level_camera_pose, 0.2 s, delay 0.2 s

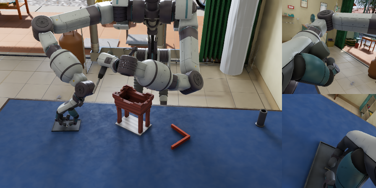R -405 1038 1257, 1 100 -9, -100 2 9, 2, tips 24 42 133, 27 75 136, 9 54 93. L -173 723 1379, -6 67 74, 93 30 -20, 0, tips 48 -80 126, 30 -52 81, 8 -50 81. Base. Camera 1803, 0 55 83, 100 0 0
R399760564501600491400502509002t500500500i500500500m500500500 L457681595494567574593530480000t500500500i500500500m500500500 B500500500

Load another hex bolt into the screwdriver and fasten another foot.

R399761564501600490400502509002t500501500m500500499 L457681595494568573593530480000t497488491i501495487m500494492
